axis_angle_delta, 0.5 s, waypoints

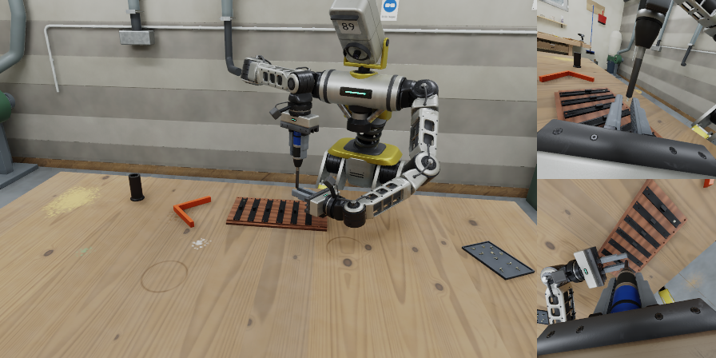R 479 -39 215, 0 0 -100, -26 -97 0, 31. L 482 -33 86, -26 -96 -2, -97 26 0, 15. Base. Camera 1491 454 623, -79 -46 -40, -51 86 1

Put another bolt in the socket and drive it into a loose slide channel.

right position: 0.1 -0.2 0.2; rotation: 0.74 0.16 -0.65 0.1; gripper: 2.2
left position: 0.3 1.1 0.0; rotation: 0.78 0.47 0.41 1.1; gripper: 0.8
base: 0.0 0.0 0.0
